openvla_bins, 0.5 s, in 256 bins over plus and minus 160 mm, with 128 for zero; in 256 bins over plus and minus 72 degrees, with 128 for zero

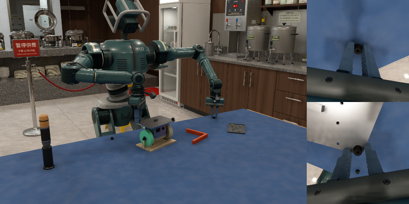R -75 87 1447, 1 97 26, -26 25 -93, 26. L 388 91 1887, 0 97 26, -96 -7 26, 15. Base. Camera 590, -1 -97 -26

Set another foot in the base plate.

126 118 124 128 128 128 67 123 117 120 128 128 128 29 128 128 128
